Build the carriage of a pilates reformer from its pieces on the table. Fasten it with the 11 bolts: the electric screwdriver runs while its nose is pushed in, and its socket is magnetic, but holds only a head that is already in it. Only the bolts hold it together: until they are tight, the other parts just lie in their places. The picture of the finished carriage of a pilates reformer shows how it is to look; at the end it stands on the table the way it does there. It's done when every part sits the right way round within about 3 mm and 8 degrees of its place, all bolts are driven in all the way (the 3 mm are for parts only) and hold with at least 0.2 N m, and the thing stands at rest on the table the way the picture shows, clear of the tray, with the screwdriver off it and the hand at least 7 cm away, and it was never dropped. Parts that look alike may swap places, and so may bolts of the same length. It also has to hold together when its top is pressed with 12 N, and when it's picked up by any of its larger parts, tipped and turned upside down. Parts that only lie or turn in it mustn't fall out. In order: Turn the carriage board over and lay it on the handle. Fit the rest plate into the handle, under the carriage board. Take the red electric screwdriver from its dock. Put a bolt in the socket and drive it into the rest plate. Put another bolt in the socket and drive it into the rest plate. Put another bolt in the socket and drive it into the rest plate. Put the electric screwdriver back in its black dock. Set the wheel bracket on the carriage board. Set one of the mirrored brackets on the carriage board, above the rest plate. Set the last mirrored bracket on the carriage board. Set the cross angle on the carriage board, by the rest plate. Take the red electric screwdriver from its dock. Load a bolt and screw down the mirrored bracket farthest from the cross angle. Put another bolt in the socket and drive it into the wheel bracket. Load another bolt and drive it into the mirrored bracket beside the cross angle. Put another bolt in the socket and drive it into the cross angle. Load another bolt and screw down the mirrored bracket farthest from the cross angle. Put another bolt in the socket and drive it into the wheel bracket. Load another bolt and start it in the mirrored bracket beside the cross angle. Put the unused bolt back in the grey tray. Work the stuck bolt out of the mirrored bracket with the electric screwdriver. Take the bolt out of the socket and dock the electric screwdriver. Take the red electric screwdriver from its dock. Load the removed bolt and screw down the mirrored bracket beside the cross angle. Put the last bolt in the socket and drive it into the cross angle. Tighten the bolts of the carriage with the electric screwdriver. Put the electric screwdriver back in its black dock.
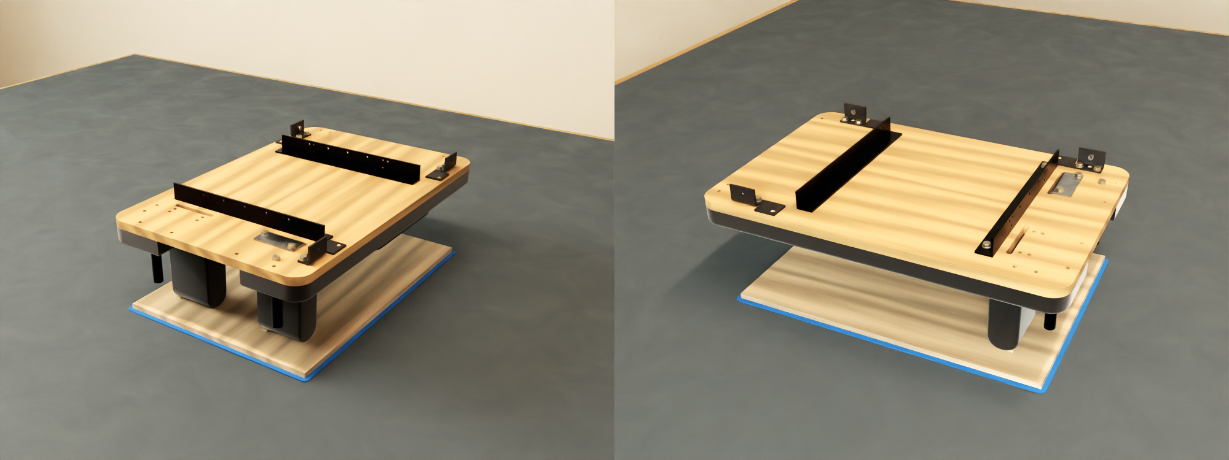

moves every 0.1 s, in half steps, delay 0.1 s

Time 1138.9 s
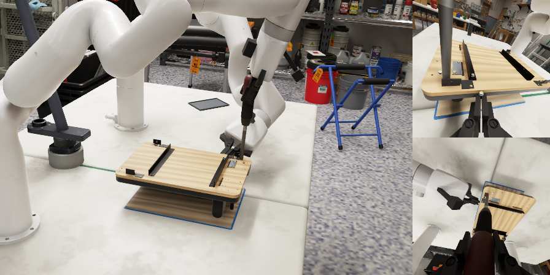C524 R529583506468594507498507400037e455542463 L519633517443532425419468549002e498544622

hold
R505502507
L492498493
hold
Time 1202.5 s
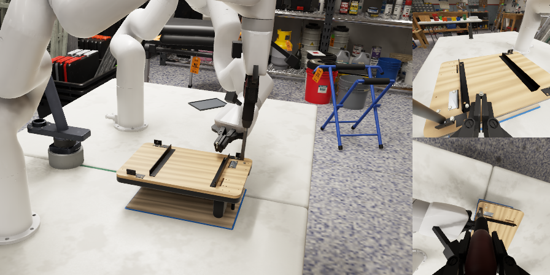C524 R530583506499600497500497400034e437525457 L514621511454541421414500550002e488532622

hold
hold
hold
hold
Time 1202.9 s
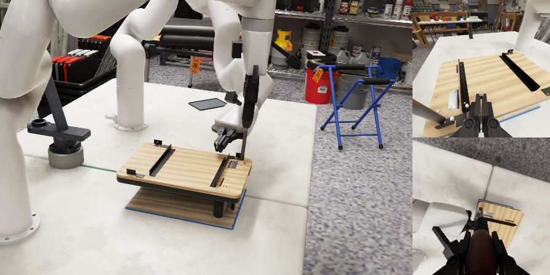C524 R530583506499600497500497400034e437525457 L514621511454541421414500550002e488532622

hold
hold
hold
hold
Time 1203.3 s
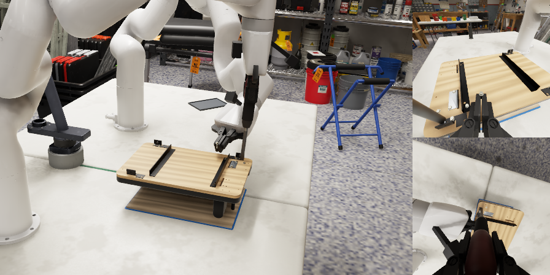C524 R530583506499600497500497400034e437525457 L514621511454541421414500550002e488532622

hold
hold
hold
R498518499
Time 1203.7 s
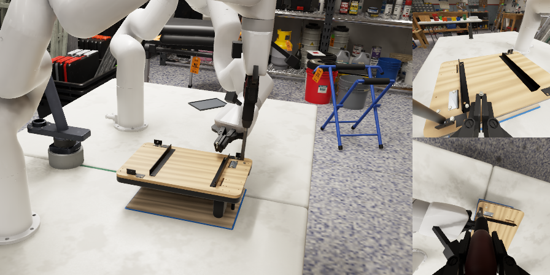C524 R530583506498600497500497400033e438525457 L514621511454541421414500550002e488532622

hold
hold
hold
hold
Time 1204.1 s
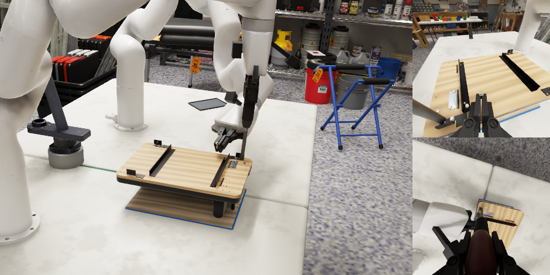C524 R530583506498600497500497400034e438525457 L514621511454541421414500550002e488532622

hold
hold
hold
hold
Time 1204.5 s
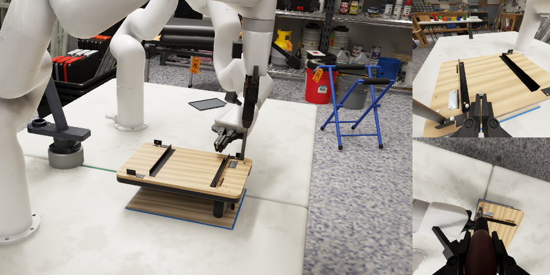C524 R530583506498600497500497400033e438525457 L514621511454541421414500550002e488532622

hold
hold
hold
hold
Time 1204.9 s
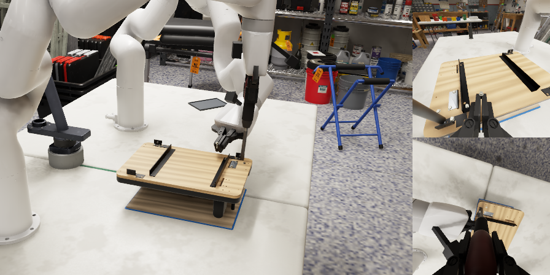C524 R530583506498600497500497400033e438525457 L514621511454541421414500550002e488532622

hold
hold
hold
hold
